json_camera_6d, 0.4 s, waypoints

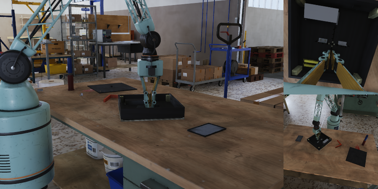R 41 61 1456, 0 98 22, 99 -3 13, 5. Base. Camera 419, 0 -98 -22
{"arm": {"position": [0.041, 0.061, 1.456], "rotation": [-0.137, -0.216, 0.967, 0.991, -0.029, 0.134], "gripper": 0.005}, "base": [0.000, 0.000, 0.000]}

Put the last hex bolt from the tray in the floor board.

{"arm": {"position": [0.041, -0.007, 1.440], "rotation": [-0.137, -0.216, 0.967, 0.991, -0.028, 0.134], "gripper": 0.007}, "base": [0.000, 0.000, 0.000]}
